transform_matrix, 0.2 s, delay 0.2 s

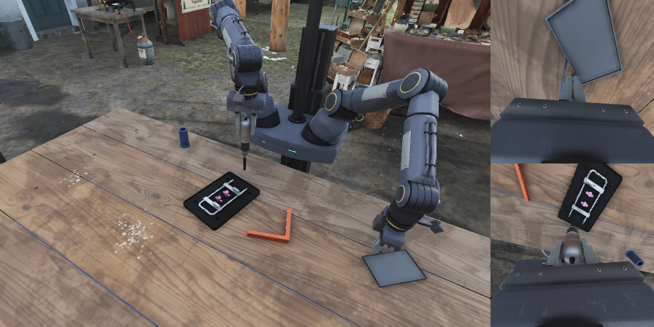R 452 -27 1023, 0 0 -100, 33 -94 0, 34. L 507 451 805, -5 -8 -100, 99 12 -6, 2. Base. Camera 1104 316 1474, -69 -36 -63, -48 88 2
right matrix: 0.945 0.327 -0.003 0.452 0.327 -0.945 0.000 -0.027 -0.003 -0.001 -1.000 1.023; gripper: 0.034
left matrix: -0.126 0.991 -0.050 0.507 0.989 0.121 -0.084 0.451 -0.077 -0.060 -0.995 0.805; gripper: 0.002
base: 0.000 0.000 0.000

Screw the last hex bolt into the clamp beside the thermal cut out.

right matrix: 0.945 0.327 -0.004 0.422 0.327 -0.945 0.001 -0.004 -0.003 -0.002 -1.000 1.049; gripper: 0.000
left matrix: -0.628 0.756 -0.184 0.487 0.767 0.561 -0.313 0.355 -0.133 -0.337 -0.932 0.811; gripper: 0.000
